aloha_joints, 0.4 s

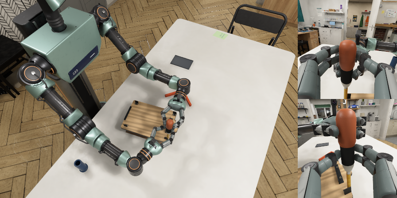R joints 42 6 49 93 -83 1, 665 -68 205, 19 98 -3, 98 -19 -1, 22, tips 0 -20 145, 12 20 146, -12 20 147. L joints 44 -7 51 85 -77 6, 668 -58 252, 16 -99 2, -99 -16 1, 27, tips 0 23 145, 12 -22 145, -12 -21 145. Torso joints 671. Base. Camera 831 -444 1088, -32 46 -83, 86 51 -5
[0.764, -0.118, 0.899, 1.483, -1.340, 0.104, 0.21, 0.000, 0.023, 0.145, 0.012, -0.022, 0.145, -0.012, -0.021, 0.145, 0.725, 0.109, 0.849, 1.626, -1.454, 0.012, 0.18, 0.000, -0.020, 0.145, 0.012, 0.020, 0.146, -0.012, 0.020, 0.147, 0.671, 0.000, 0.000, 0.000]

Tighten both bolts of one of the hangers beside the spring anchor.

[0.764, -0.118, 0.900, 1.483, -1.339, 0.103, 0.10, 0.000, -0.010, 0.130, 0.012, 0.004, 0.134, -0.012, 0.004, 0.134, 0.725, 0.109, 0.849, 1.627, -1.450, 0.010, 0.06, 0.000, 0.012, 0.128, 0.012, -0.006, 0.134, -0.012, -0.008, 0.134, 0.671, 0.000, 0.000, 0.000]
